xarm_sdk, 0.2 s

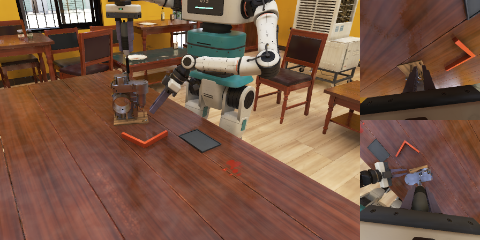R 510 -115 314, 2 1 -100, 50 -87 0, 30. L 476 -4 63, 43 -43 -79, 71 70 0, 17. Base. Camera 1214 818 553, -67 -60 -44, -67 74 1
right.set_servo_cartesian([509.7, -115.1, 313.9, -180.0, -1.1, 29.9])
right.set_gripper_position(201)
left.set_servo_cartesian([476.4, -4.0, 62.8, -179.9, 37.6, 134.7])
left.set_gripper_position(112)
base.move(0.0, 0.0, 0.0)

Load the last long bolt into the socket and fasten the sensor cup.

right.set_servo_cartesian([510.2, -114.6, 311.7, -180.0, -1.2, 29.9])
right.set_gripper_position(0)
left.set_servo_cartesian([476.3, -3.9, 62.7, -179.9, 37.6, 134.8])
base.move(0.0, -0.1, 0.0)
